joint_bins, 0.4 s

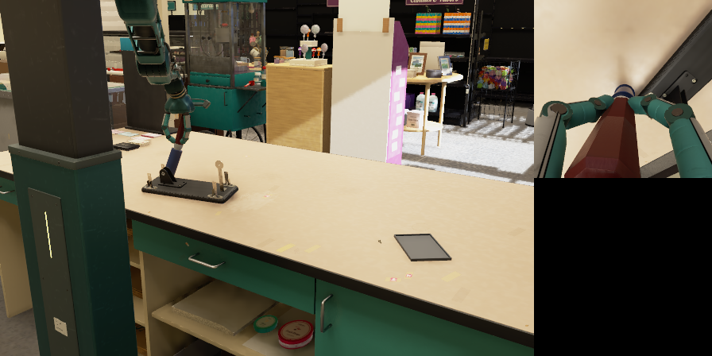R joints -39 43 42 -17 -49 -151, 540 354 148, -3 2 -100, -95 -30 2, 21, tips 0 -19 151, 12 7 152, -19 11 151. Torso joints 789. Base. Camera -717 -969 543, 76 58 -28, 60 -80 -1

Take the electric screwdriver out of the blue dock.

129 128 129 129 127 127 9 128 129 127 128 126 128 129 127 127 128 128 128 128
